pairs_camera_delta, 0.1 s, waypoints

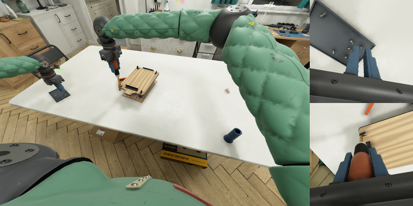R -232 -203 662, -1 65 76, 48 -66 58, 34. L -660 -95 797, -1 65 76, 97 19 -15, 11. Camera 602, 1 -65 -76

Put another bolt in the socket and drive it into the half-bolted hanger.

R: position x=+0 y=+0 z=+0 rotation rx=-0.1 ry=-0.5 rz=+0.5 grip=-34 | L: position x=+0 y=-1 z=-1 rotation rx=+0.1 ry=-0.2 rz=+0.0
